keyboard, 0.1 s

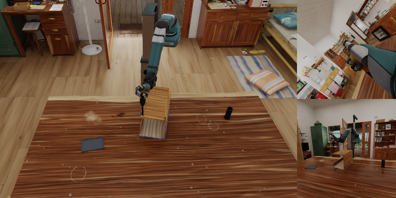R 0 877 926, 39 -8 -92, -92 -6 -39, 0, tips 69 93 79, 21 34 72, 5 30 63. Base. Camera 1282, 1 69 73, 100 -1 0

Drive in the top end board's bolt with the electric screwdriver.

-
